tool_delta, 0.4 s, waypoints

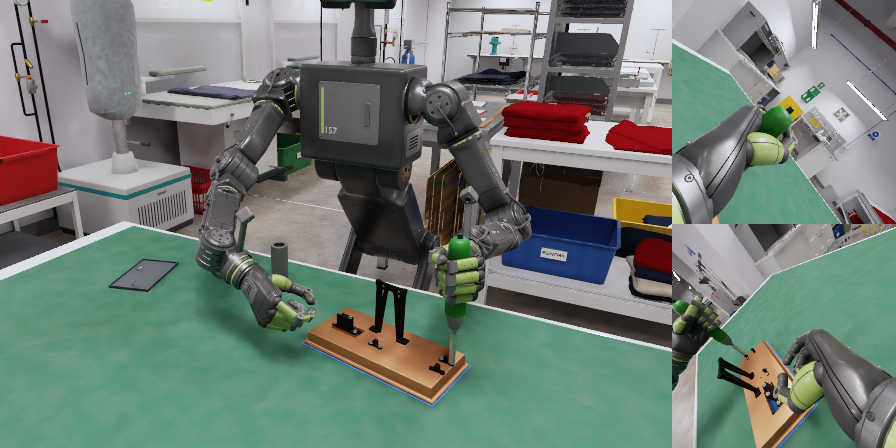R -28 474 821, 93 37 9, 5 13 -99, 4, tips 17 33 106, 18 61 108, 7 43 74, -10 40 66, -21 39 60. L 139 348 713, -85 -5 -52, -52 13 85, 0, tips 35 -63 103, 20 -36 70, 5 -35 70, -9 -31 65, -22 -29 63. Base. Camera 562, 0 36 93, 100 -1 0

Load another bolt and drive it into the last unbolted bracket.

R500500500500500500501t500500500i500500500m500500500r500499500l500500500 L499500500500501500500t499498498i501492485m500489489r499487489l500490485 B500500500
